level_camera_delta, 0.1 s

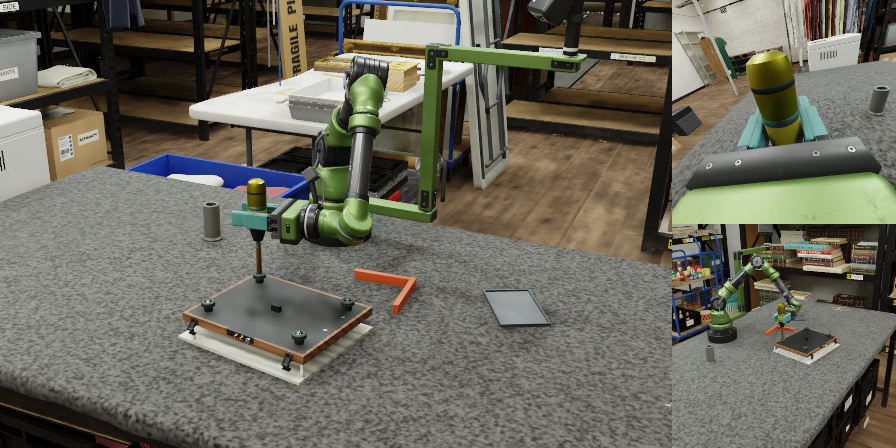R -173 544 1438, -96 1 29, 29 1 96, 41. Camera 731, 0 36 93, 100 -1 0

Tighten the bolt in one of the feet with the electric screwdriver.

R502501501500500500490
